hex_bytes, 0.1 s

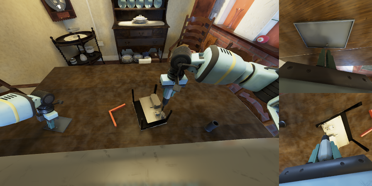R 155 392 322, 0 100 -1, -100 0 -7, 33. L -560 588 222, -19 90 -39, 89 0 -45, 6. Base. Camera 633, 0 76 64, 100 0 0

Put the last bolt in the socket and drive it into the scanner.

800800800800800800CB8817802834800800800ECE800800800
